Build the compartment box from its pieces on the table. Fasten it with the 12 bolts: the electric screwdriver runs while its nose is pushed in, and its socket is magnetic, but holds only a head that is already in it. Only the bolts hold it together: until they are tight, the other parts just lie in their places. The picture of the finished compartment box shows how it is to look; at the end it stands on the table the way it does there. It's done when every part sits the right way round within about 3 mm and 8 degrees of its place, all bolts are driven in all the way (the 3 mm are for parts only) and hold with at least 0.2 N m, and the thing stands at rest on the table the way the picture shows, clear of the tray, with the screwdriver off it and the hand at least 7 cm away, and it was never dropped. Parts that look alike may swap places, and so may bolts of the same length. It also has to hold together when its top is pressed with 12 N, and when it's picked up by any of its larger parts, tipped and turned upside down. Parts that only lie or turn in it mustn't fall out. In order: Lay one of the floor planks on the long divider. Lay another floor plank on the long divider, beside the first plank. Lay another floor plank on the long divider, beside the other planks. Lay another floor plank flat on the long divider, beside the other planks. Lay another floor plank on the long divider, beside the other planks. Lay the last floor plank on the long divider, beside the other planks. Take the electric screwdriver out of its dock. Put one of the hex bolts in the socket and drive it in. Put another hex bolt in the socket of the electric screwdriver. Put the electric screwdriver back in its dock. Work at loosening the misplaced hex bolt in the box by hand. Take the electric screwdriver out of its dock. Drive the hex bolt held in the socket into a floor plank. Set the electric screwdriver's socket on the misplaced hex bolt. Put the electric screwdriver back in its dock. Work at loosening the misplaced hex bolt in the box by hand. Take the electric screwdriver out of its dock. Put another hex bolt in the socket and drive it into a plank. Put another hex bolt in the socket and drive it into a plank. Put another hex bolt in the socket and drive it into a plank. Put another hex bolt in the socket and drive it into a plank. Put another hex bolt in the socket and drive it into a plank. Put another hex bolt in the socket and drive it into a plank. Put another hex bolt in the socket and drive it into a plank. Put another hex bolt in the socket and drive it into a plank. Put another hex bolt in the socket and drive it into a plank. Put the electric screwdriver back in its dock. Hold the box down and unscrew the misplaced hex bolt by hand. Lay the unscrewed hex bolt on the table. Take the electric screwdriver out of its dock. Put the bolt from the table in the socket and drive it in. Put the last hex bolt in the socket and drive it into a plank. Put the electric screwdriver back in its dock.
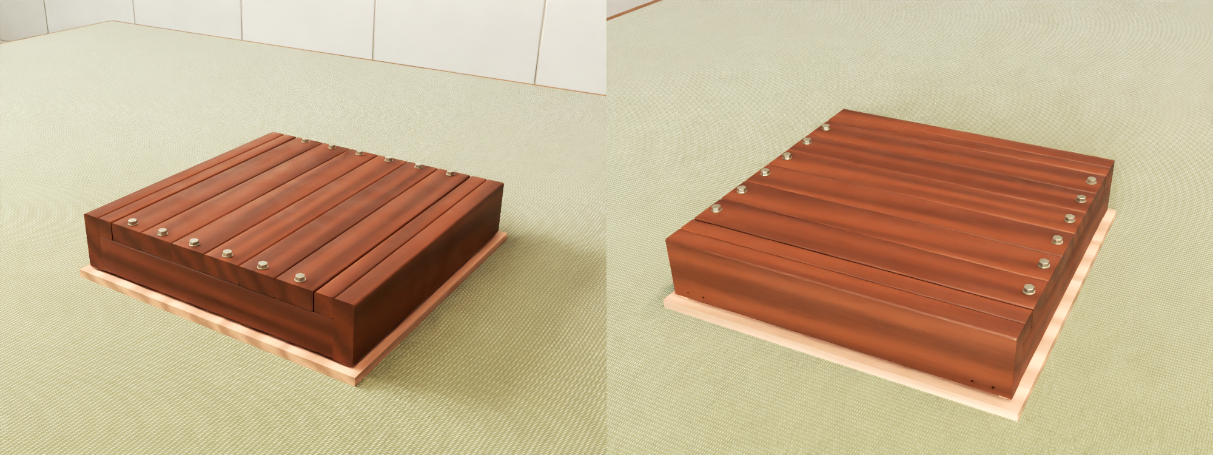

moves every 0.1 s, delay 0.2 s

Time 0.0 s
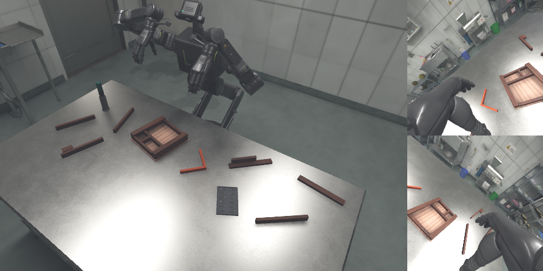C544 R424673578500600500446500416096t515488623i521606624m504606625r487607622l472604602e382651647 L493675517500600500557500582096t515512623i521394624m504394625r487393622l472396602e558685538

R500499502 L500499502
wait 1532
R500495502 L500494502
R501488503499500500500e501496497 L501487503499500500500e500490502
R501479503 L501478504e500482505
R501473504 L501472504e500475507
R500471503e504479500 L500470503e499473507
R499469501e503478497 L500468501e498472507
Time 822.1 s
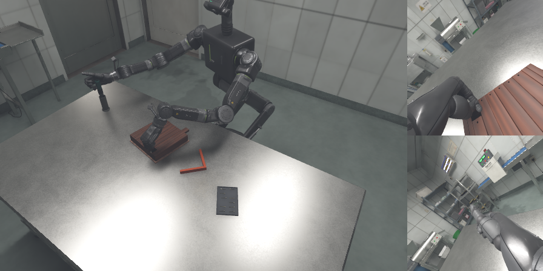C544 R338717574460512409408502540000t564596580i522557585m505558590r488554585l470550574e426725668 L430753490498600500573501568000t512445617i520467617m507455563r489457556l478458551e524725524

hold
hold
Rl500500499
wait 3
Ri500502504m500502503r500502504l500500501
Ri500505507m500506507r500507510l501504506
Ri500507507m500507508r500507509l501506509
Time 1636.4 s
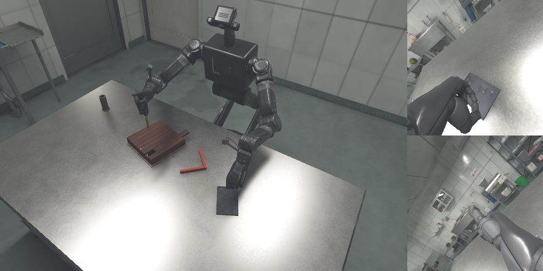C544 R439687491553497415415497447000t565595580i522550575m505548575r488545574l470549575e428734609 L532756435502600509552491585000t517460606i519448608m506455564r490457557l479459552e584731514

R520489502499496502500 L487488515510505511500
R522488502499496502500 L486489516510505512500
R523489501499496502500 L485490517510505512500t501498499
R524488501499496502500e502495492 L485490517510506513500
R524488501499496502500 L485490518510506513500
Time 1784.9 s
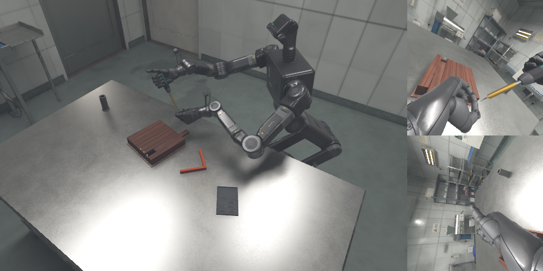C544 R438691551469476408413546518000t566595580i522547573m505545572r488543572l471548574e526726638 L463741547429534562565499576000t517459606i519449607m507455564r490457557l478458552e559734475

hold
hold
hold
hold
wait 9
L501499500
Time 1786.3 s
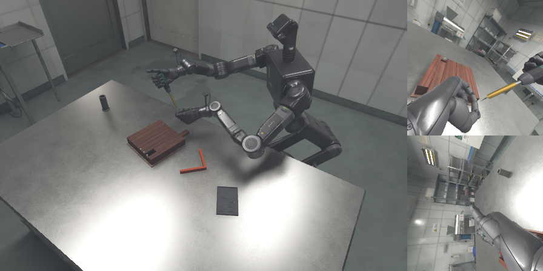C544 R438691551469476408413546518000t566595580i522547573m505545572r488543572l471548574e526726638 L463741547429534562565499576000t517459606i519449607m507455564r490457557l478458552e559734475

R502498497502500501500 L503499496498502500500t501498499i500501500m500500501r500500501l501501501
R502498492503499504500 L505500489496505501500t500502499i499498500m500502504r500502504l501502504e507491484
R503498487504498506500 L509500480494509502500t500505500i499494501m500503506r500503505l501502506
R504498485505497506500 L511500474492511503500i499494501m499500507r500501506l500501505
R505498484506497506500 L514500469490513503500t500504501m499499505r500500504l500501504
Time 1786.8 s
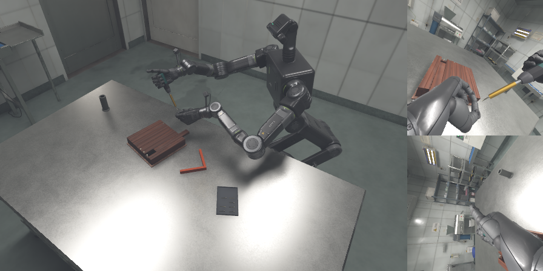C544 R438691550470477408412543518000t566595580i522547573m505545572r488543572l471548574e526726637 L464741545431535563568502574000t517459606i519448607m507456566r490458559l479460553e560733472

R505499484506497507500e497492496 L517500467489515503500i500498500m500499504r500499503l500500502e528476464
R506500483506497508500 L517500465489515503500m500500502r500500502
R506501482506497508500 L516500466489516503500
R506502481507496508500 L514501467489516503500
R505502481507496509500 L513501466488516504500
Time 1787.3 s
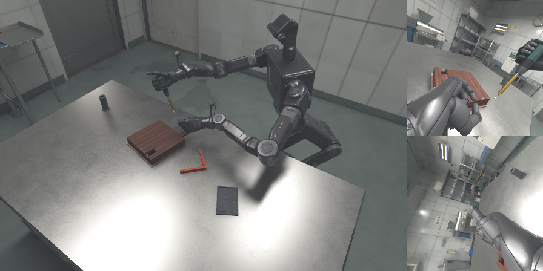C544 R440692541477482404406530517000t566595580i522547573m505545572r488543572l471548574e525723634 L471742530444544571582517554000t517464606i519442608m506457574r490459565l479461559e573723454

R506502481507496509500 L514501466488516504500
R507504481507496509500 L514500465488515503500
R507505482506497508500 L514499466489515503500
R507506485506497507500 L514499467489515503500
R507507486505497506500 L514500467489516503500e508472495
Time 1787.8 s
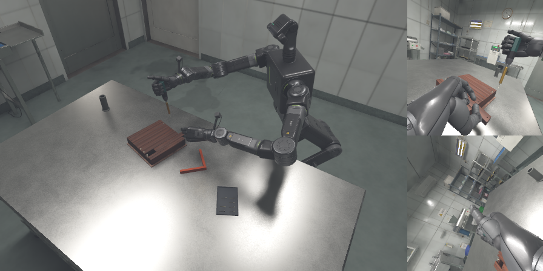C544 R443694531486490402402514513000t566595580i522547573m505545572r488543572l471548574e523720630 L478743514460555574592529528000t517465606i519442608m506457574r490460566l479461559e585708444

R505507489505498506500 L515500467488516503500
R505508489504498505500 L515502468488516503500
R504509491504498504500 L514501468488516503500
R503508495503499503500 L514501468489515503500
R503507498502499502500 L515500468489515503500
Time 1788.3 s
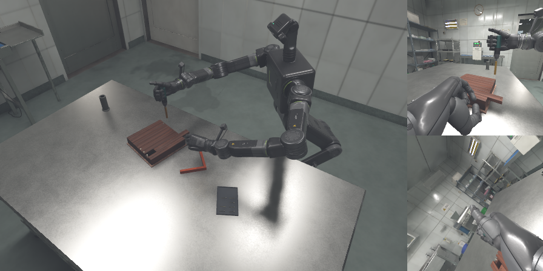C544 R445699524491497400400501509000t566595580i522547573m505545572r488543572l471548574e523719626 L486744496477568570593537496000t517465606i519442608m506457574r490460566l479461559e591695441

R502507500 L515500469488516503500
R501505501 L515499468488516503500
R502505501 L515499469489516503500
R502503501501500501500 L515498468489516503500e493495502
Re499500500 L515499468488516504500
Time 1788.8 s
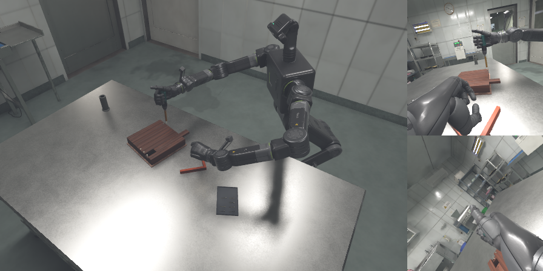C544 R446704521494500400400497506000t566595580i522547573m505545572r488543572l471548574e524719626 L494746477491581557584537460000t517465606i519442608m506457574r490460566l479461559e592693440

L515500469488515504500
L516499470489515503500
R502500501 L517502469488516502500
L515501469488516503500
L515501469488515504500
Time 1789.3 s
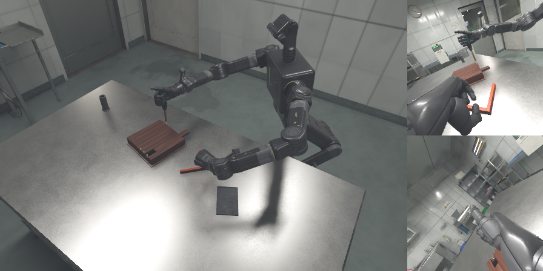C544 R446705521494500400400496506000t565595580i522547573m505545572r488543572l471548574e524720626 L503747459500591541567531432000t517465606i519442608m506457574r490460566l479461559e589691441

L515500470489515503500
L516500470488516503500
R502498501 L516500470488516503500
L517500470488515503500
L516503471489514503500
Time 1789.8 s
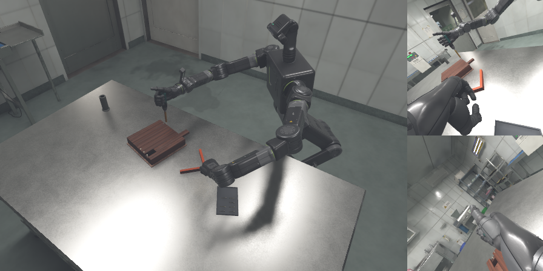C544 R446705521494500400400496506000t565595580i522547573m505545572r488543572l471548574e524720626 L510748442503598521543518411000t517465606i519442608m506457574r490460566l479461559e584690443

L514506474491513502500
L511512480493510502500
L508518486494507501500
L505521492496504501500
L503522497
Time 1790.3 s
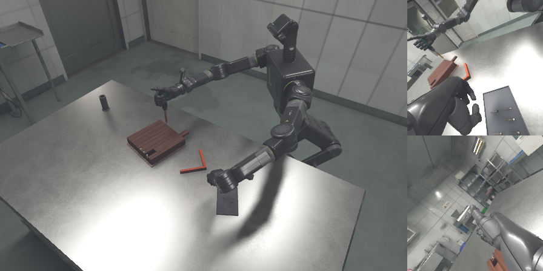C544 R446705521494500400400496506000t565595580i522547573m505545572r488543572l471548574e524720626 L518751427501600503520503402000t517465606i519442608m506457574r490460566l479461559e580691445

L502518500
L501513502499500500500
L500506502
hold
hold
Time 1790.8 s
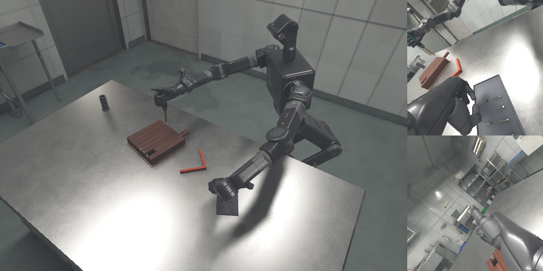C544 R446705521494500400400496506000t565595580i522547573m505545572r488543572l471548574e524720626 L519762424500600500517500401000t517465606i519442608m506457574r490460566l479461559e577696446

L502498502
hold
hold
hold
hold
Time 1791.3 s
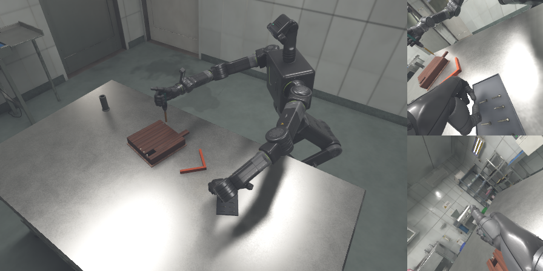C544 R446705521494500400400496506000t565595580i522547573m505545572r488543572l471548574e524720626 L519763424500600499516499401000t517465606i519442608m506457574r490460566l479461559e577697446

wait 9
R501499501
R500501501
R500501501
R501501501
R501500501
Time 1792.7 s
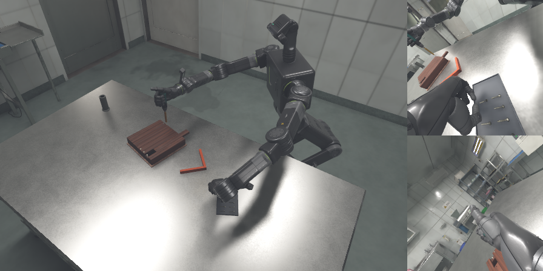C544 R446706521494500400400496506000t565595580i522547573m505545572r488543572l471548574e524720626 L519763424500600499517499401000t517465606i519442608m506457574r490460566l479461559e577697446

R501501501
hold
hold
hold
hold
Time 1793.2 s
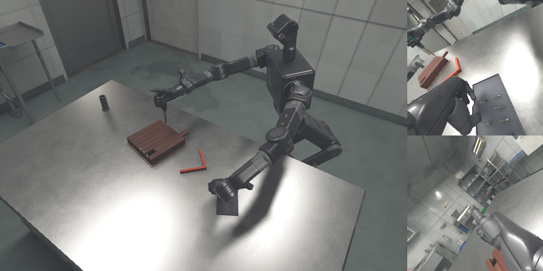C544 R446707521494500400400496506000t565595580i522547573m505545572r488543572l471548574e524721625 L519763424500600499517499401000t517465606i519442608m506457574r490460566l479461559e577697446

hold
hold
R502500501
R502501501
R502501501
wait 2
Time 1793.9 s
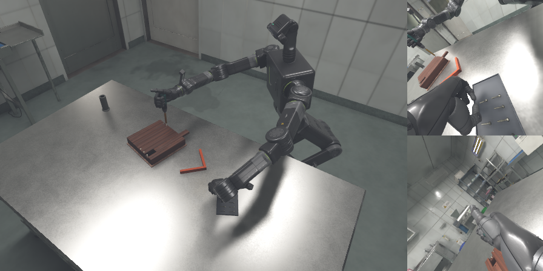C544 R446708521494500400400496506000t565595580i522547573m505545572r488543572l471548574e524721625 L519763424500600499517499401000t517465606i519442608m506457574r490460566l479461559e577697446

hold
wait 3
R501498502500500500500
hold
hold
R502498501
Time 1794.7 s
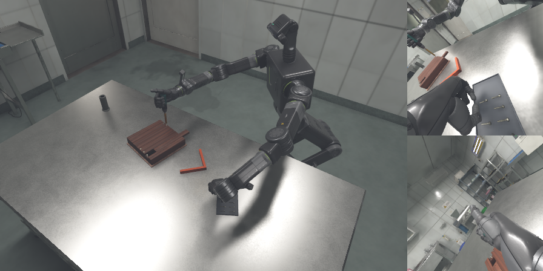C544 R446708521494500400400496506000t565595580i522547573m505545572r488543572l471548574e524721625 L519763424500600499517499401000t517465606i519442608m506457574r490460566l479461559e577697446

hold
Rl500499499
hold
R502499501
R502501501
R501503501
R501503501l500499499
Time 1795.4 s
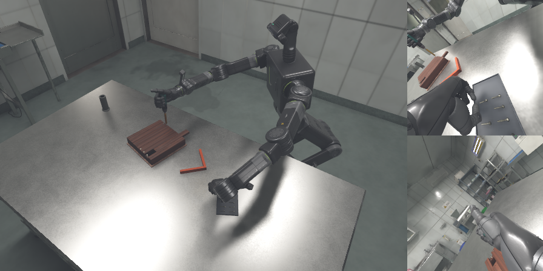C544 R446708521494500400400496506000t565595580i522547573m505545572r488543572l471547573e524722625 L519763424500600499517499401000t517465606i519442608m506457574r490460566l479461559e577697446

R501503501
R501501501
R502501501
R502500501
R502500501
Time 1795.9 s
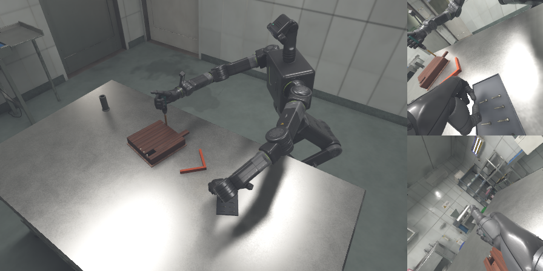C544 R446710521494500400400496506000t565595580i522547573m505545572r488543572l471547573e525723625 L519763424500600499517499401000t517465606i519442608m506457574r490460566l479461559e577697446

R501500500l500499499
hold
hold
Rl500500498
hold
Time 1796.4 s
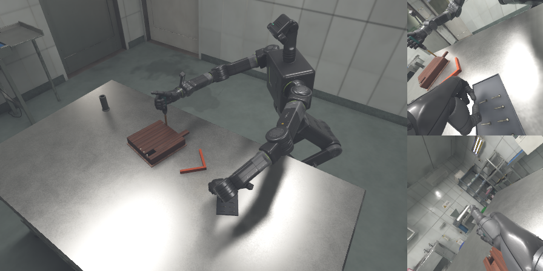C544 R446711520494500400400496506000t566595580i522547573m505545572r488543572l471546573e525723625 L519763424500600499517499401000t517465606i519442608m506457574r490460566l479461559e577697446

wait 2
R501502501
R501503501
R501504501
R501504501
R501504501
hold
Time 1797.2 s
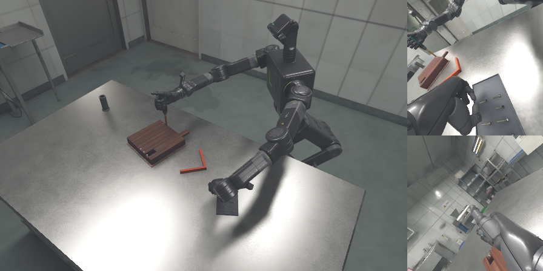C544 R446711520494501400400496506000t566595580i522547573m505545572r488543572l471546573e525723625 L519763424500600499517499401000t517465606i519442608m506457574r490460566l479461559e577697446

hold
hold
hold
R500504502
hold
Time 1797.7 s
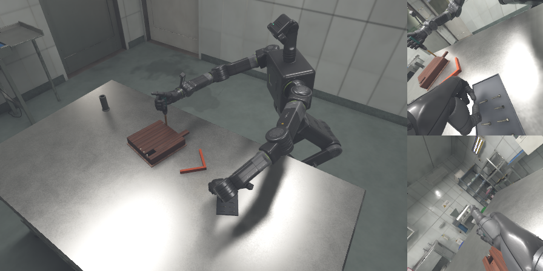C544 R446712520494501400400495506000t566595580i522547573m505545572r488543572l471546573e525723625 L519763424500600499517499401000t517465606i519442608m506457574r490460566l479461559e577697446

R500505502
R500505501
R500505501
R500505502
R500505502
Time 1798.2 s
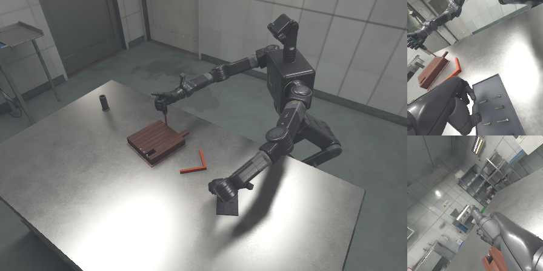C544 R446712520494501400400495506000t566595580i522547573m505545572r488543572l471546573e525723625 L519763424500600499517499401000t517465606i519442608m506457574r490460566l479461559e577697446

R500506502
hold
hold
R500506502
hold
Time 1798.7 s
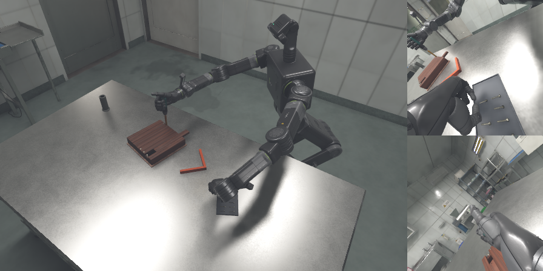C544 R446713520494501400400495506000t566595580i522547573m505545572r488543572l471546573e525723625 L519763424500600499517499401000t517465606i519442608m506457574r490460566l479461559e577697446

R500506502
R500507502
hold
hold
hold
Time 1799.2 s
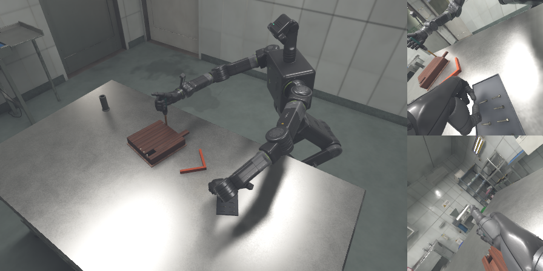C544 R446713520494502400400495506000t566595580i522547573m505545572r488543572l471546573e525723625 L519763424500600499517499401000t517465606i519442608m506457574r490460566l479461559e577697447

hold
hold
hold
hold
hold
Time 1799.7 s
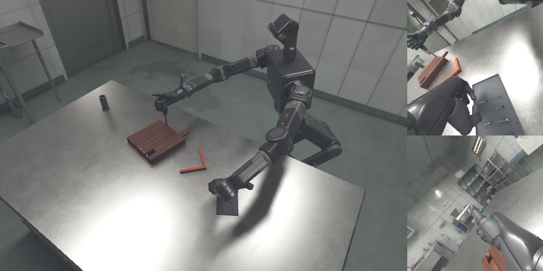C544 R446713520494502400400495506000t566595580i522547573m505545572r488543572l471546573e525723625 L519763424500600499517499401000t517465606i519442608m506457574r490460566l479461559e577697447

R500506502
R500507502
hold
hold
hold
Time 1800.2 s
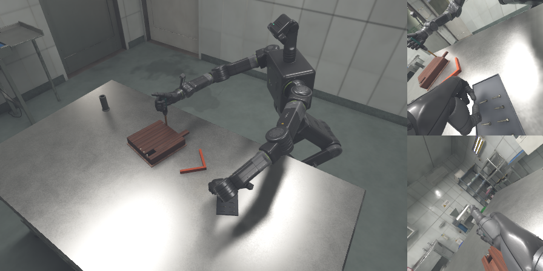C544 R446713520494502400400495506000t566595580i522547573m505545572r488543572l471546573e525723625 L519763424500600499517499401000t517465606i519442608m506457574r490460566l479461559e577697447

hold
hold
hold
hold
hold
